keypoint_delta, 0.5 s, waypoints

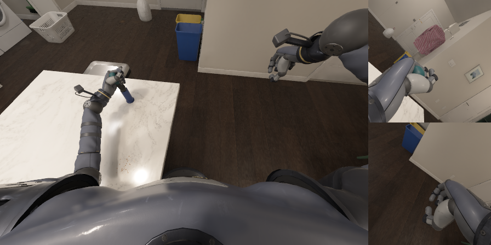R 318 324 365, 1 100 0, 18 0 98, 6, tips 18 32 106, 18 62 108, 6 44 74, -10 41 66, -21 39 60. L -273 409 484, 92 -13 36, 38 11 -92, 0, tips 36 -64 102, 20 -37 70, 5 -35 70, -9 -32 67, -22 -32 66. Base. Camera 598, 0 89 46, 100 0 0

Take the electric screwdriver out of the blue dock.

R500499499498501496500501504i500500500m500500500r500499500l500500500 L499474501500502503500503502t498491494i499492483m500490487r500492479l500491479 B500500501
